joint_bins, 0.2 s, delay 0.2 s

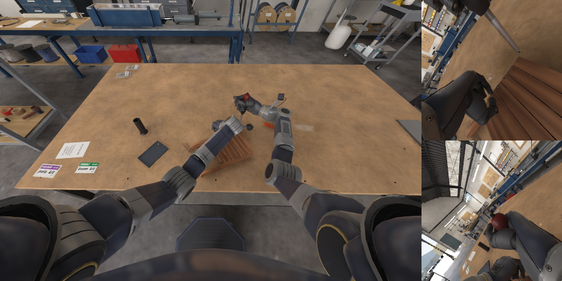R joints 9 46 12 38 85 -83 -9, 631 -104 252, -23 97 2, 97 23 6, 0, tips 35 65 102, 20 39 67, 5 38 67, -10 33 63, -22 31 60. L joints -33 45 -10 46 -27 -73 49, 590 -54 60, -3 17 -98, -99 -14 0, 1, tips 18 -35 106, 18 -59 108, 6 -43 74, -10 -40 66, -22 -39 60. Torso joints 609. Base. Head 0 55. Camera 107 -2 699, 57 0 -82, 0 -100 0

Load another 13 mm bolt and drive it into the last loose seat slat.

125 126 128 129 129 130 127 0 128 128 128 129 128 128 128 128 128 128 128 128 128 128 128 128 128 128 128 128 128 128 2 128 128 128 128 128 128 128 128 128 128 128 128 128 128 128 128 128 128 128 128 128
